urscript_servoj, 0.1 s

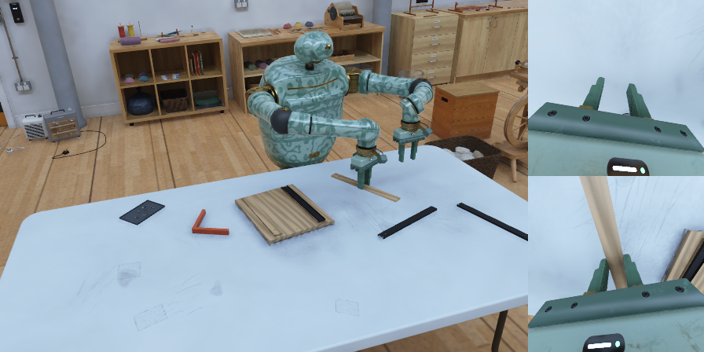R joints 109 17 -99 74 -115 100 12, 599 -82 98, -1 0 -100, 24 -97 0, 27. L joints 103 33 -85 91 -130 117 8, 565 159 126, 0 1 -100, -19 -98 -1, 41. Torso joints 202. Base. Camera 1711 -1061 893, -79 41 -46, 48 87 -5
servoj([1.9056, 0.2969, -1.7353, 1.2980, -1.9985, 1.7492, 0.2073]) # right
rq_move(192) # right
servoj([1.8012, 0.5712, -1.4809, 1.5915, -2.2764, 2.0390, 0.1441]) # left
rq_move(160) # left
set_torso([0.202])
set_base([0.000, 0.000, 0.0000])

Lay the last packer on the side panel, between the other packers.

rq_move(254) # right
set_base([0.008, 0.023, -0.1224])
